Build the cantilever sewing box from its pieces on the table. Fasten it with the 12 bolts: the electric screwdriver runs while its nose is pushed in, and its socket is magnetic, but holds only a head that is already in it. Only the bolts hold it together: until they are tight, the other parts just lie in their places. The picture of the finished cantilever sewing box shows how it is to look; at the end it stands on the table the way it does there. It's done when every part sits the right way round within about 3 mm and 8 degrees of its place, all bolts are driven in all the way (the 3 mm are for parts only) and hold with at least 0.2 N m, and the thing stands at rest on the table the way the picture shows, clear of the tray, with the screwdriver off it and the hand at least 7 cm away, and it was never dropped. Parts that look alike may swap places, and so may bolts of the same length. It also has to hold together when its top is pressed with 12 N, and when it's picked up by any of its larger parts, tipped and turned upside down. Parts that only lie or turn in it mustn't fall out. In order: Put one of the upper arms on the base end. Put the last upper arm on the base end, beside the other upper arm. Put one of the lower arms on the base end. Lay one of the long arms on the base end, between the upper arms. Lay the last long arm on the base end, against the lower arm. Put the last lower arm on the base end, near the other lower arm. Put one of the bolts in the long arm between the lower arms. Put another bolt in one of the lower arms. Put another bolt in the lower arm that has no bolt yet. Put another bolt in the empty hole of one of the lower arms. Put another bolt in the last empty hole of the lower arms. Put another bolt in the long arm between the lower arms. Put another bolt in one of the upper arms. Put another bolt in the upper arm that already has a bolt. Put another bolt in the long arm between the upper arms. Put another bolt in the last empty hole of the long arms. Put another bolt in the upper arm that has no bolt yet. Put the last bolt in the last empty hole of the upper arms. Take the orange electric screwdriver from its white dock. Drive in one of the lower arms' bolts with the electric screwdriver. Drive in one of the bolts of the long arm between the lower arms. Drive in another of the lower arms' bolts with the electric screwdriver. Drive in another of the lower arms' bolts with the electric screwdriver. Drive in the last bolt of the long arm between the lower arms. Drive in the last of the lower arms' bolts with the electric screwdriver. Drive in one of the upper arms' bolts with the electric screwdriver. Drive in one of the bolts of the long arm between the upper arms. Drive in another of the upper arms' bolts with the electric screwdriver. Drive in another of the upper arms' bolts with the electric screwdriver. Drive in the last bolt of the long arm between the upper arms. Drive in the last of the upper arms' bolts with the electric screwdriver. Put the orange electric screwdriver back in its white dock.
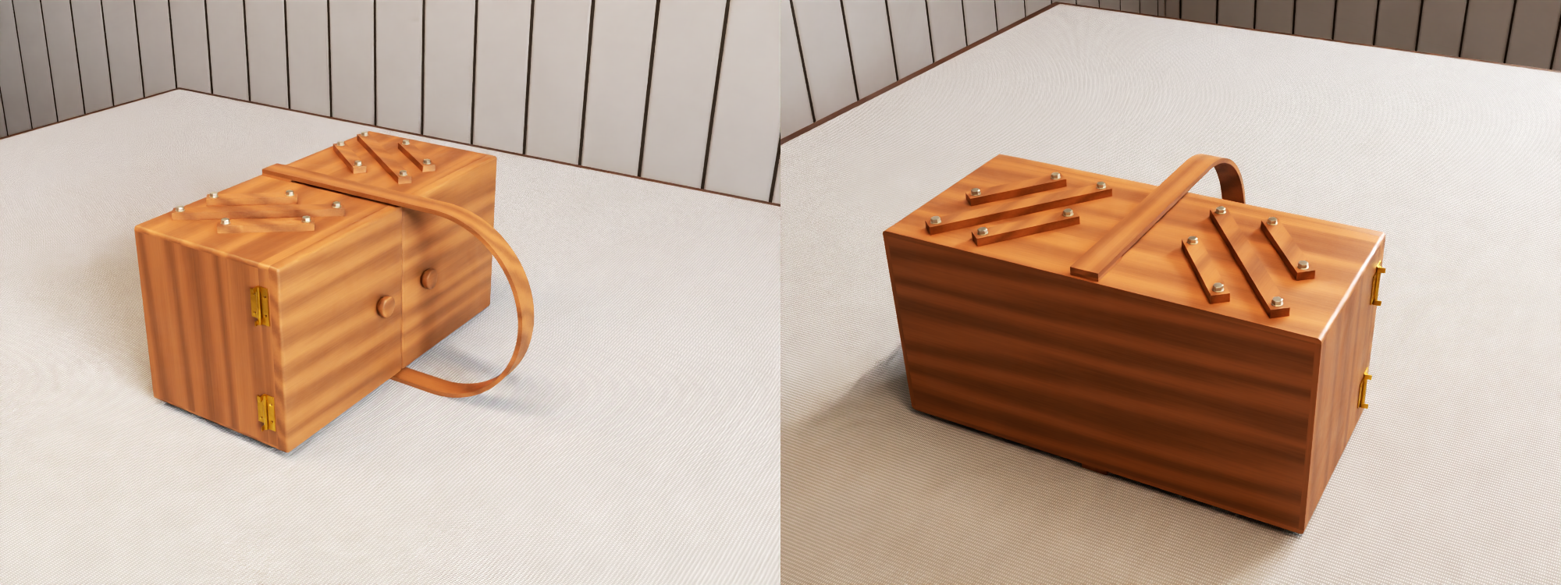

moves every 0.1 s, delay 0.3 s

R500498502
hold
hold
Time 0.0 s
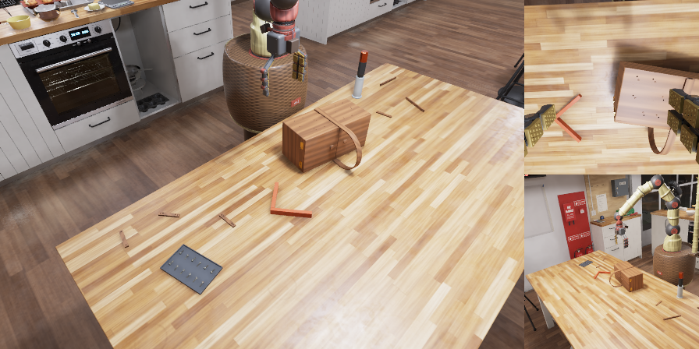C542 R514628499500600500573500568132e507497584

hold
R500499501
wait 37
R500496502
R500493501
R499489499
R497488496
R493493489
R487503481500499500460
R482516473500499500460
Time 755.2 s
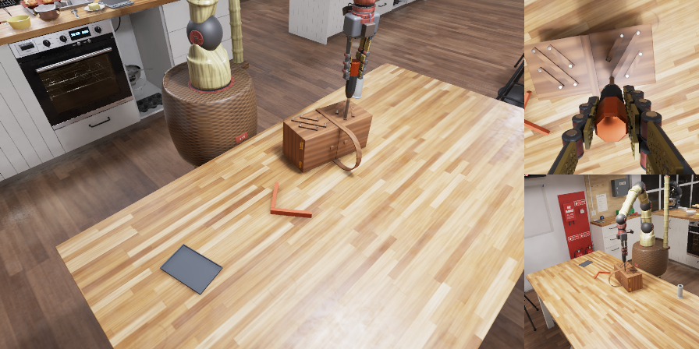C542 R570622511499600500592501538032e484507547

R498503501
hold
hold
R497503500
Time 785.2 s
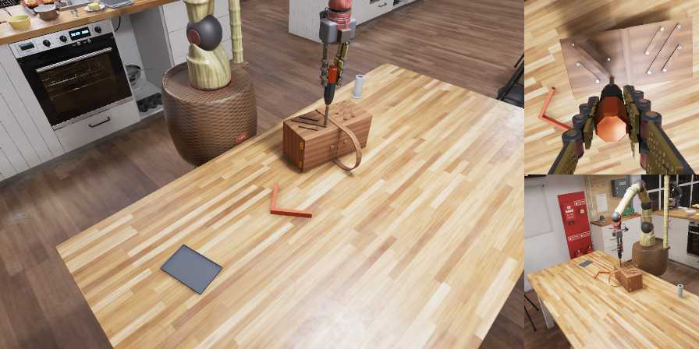C542 R551621500499600500592501538032e472503547

R497503501
hold
hold
hold
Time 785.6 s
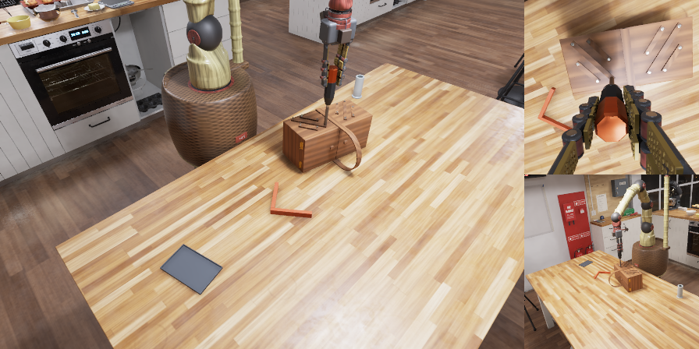C542 R551621500499600501592501538032e473503547

R498503501
hold
hold
R497503501
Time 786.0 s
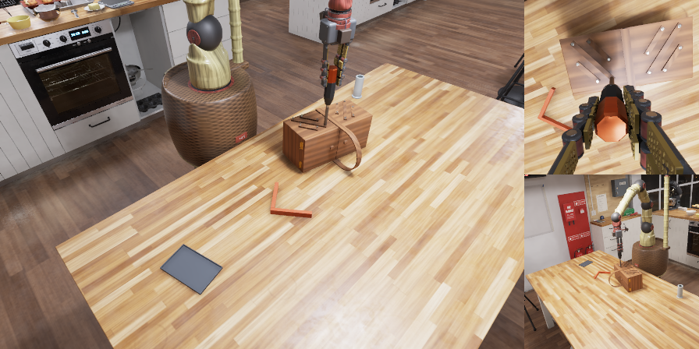C542 R551621500499600501592501538032e473503547

hold
hold
R498503500
hold
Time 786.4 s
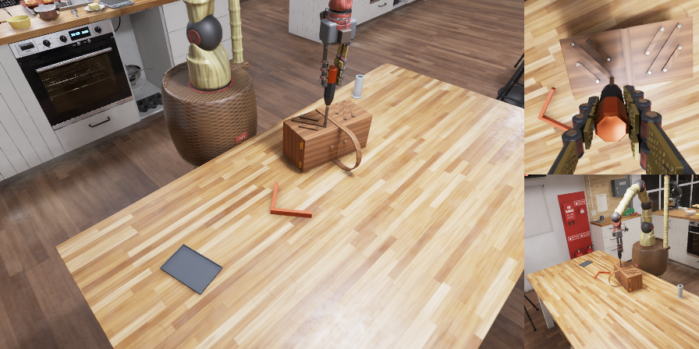C542 R551621500499600500592501538032e473503547

hold
R497503501
hold
hold
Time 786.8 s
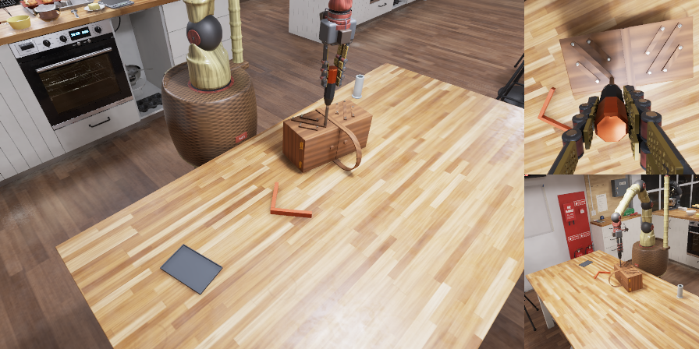C542 R551622500499600501592501539032e473504547

hold
hold
hold
hold
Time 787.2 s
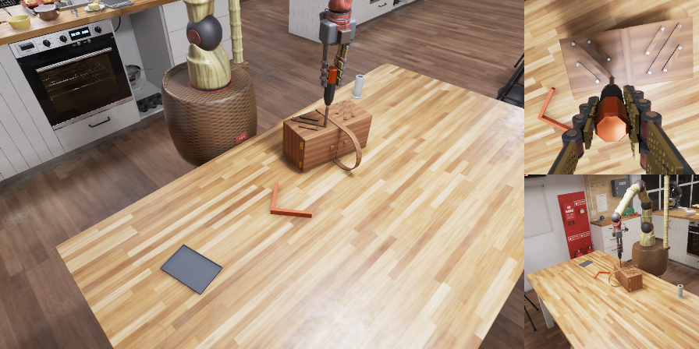C542 R551622500499600500592501538032e473503547

hold
hold
hold
hold
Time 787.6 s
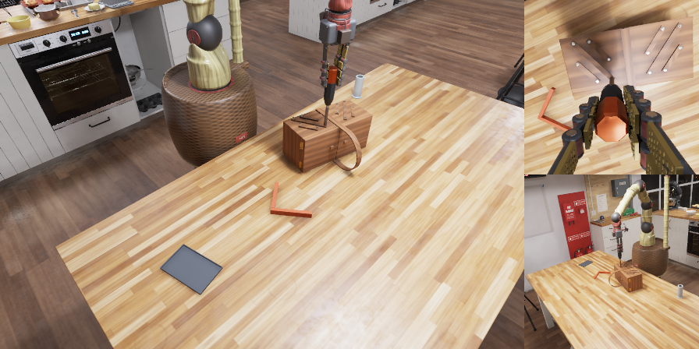C542 R551622500499600500592501538032e473503547

hold
R498502501
R498500501
R497497501
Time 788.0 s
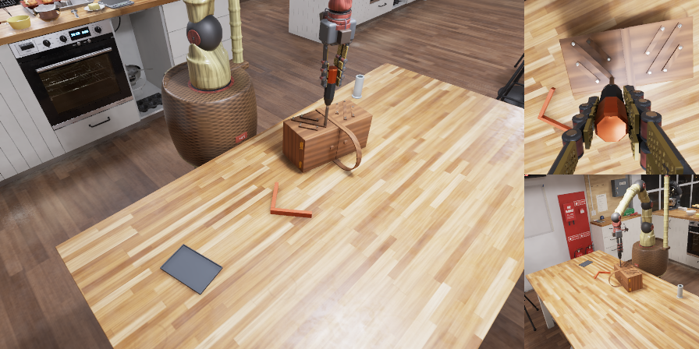C542 R551622500499600500592501538032e473503547

R497494501
R496490500
R494486499
R488484495
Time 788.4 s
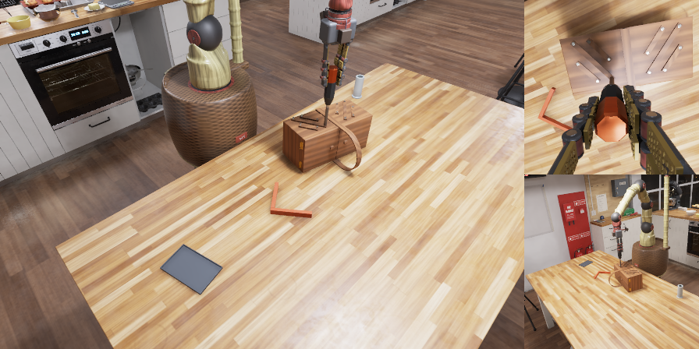C542 R551621500499600500592501538032e473503547

R483489491
R481496489
R484500490
R490501494
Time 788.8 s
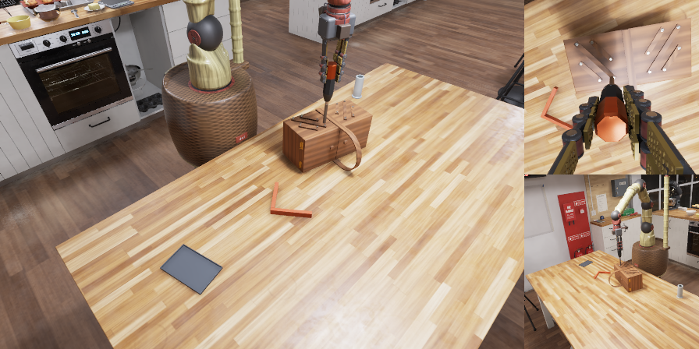C542 R549617499499600501592501538032e470502548

R496500498
hold
hold
R498498500
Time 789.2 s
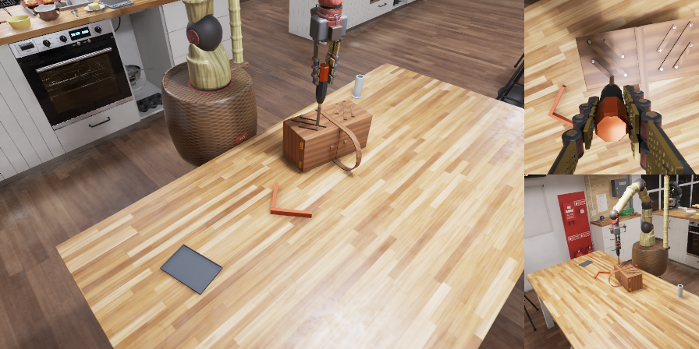C542 R544618495499600501592500538032e467502548

hold
hold
hold
hold
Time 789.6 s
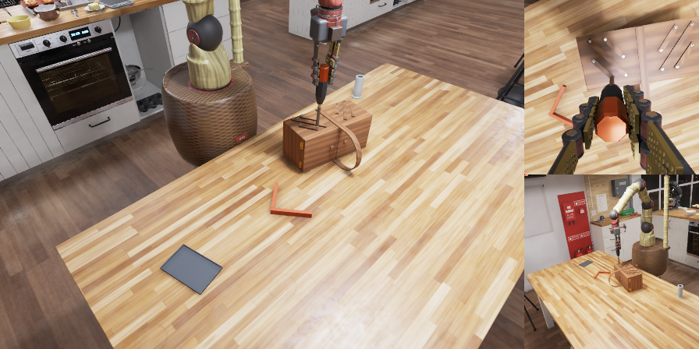C542 R544618495499600501592501538032e467502548

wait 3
R498498500
R498500500
R498503501
R498504501
R498504500
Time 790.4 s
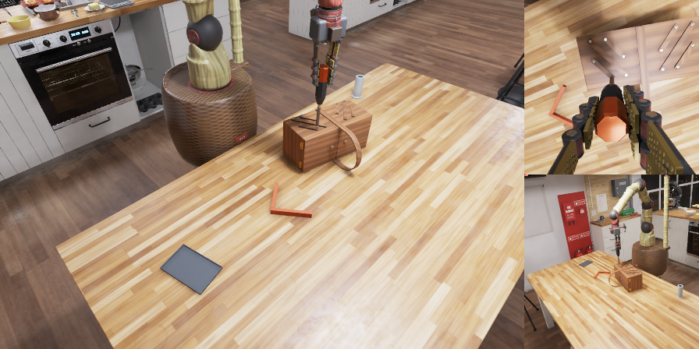C542 R543618495499600501592501538032e467502548

R498503500
hold
R498502500
hold
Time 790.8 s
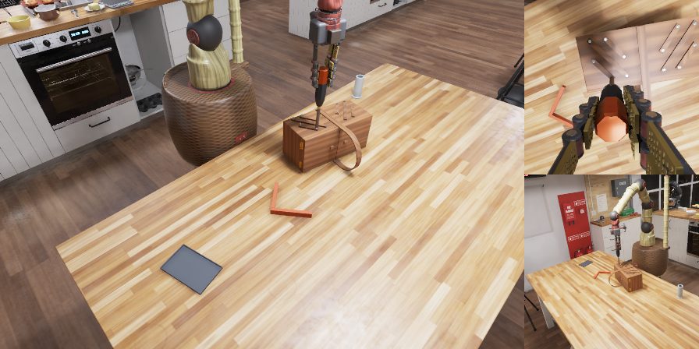C542 R543620495499600501592501538032e468502548

R498503501
hold
hold
hold
